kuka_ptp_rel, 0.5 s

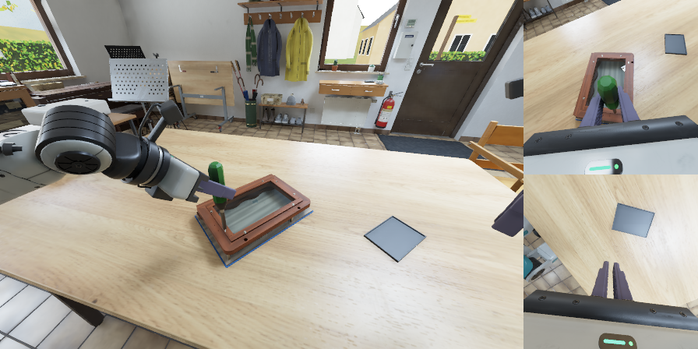R joints 125 74 -94 104 -72 115 -2, 369 -400 213, 0 1 -100, 59 -81 -1, 10. L joints 83 51 -65 124 73 -70 34, 499 87 180, 55 -46 -70, -64 -77 0, 30. Torso joints 216. Base. Camera 159 0 445, 84 0 -55, 0 -100 0

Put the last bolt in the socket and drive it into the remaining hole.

L: PTP_REL {A1 -0.47, A2 0.27, A3 -0.15, A4 0.29, A5 -0.42, A6 0.35, A7 0.02}
L: GRIP(0.1)
